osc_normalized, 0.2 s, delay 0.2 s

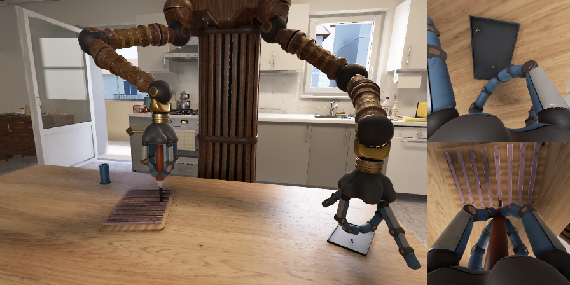R 594 -127 129, 5 -2 -100, -82 56 -5, 21, tips 0 -20 178, 21 -3 178, 3 21 177, -20 3 176. L 692 500 39, 0 0 -100, -41 91 0, 5, tips 0 12 163, 144 0 159, 0 -12 163, -146 0 158. Base. Camera 1362 241 408, -96 -21 -20, -22 98 1

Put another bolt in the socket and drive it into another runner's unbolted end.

[-0.006, -0.001, -0.021, 0.000, 0.000, 0.000, 0.94, 0.000, 0.000, 0.000, 0.000, 0.000, 0.000, 0.000, 0.000, 0.000, 0.000, 0.000, 0.000, 0.001, -0.019, -0.006, -0.001, -0.001, -0.213, 0.95, 0.000, 0.000, 0.000, 0.000, 0.000, 0.000, 0.000, 0.000, 0.000, 0.000, 0.000, 0.000, 0.000, 0.000, 0.000]
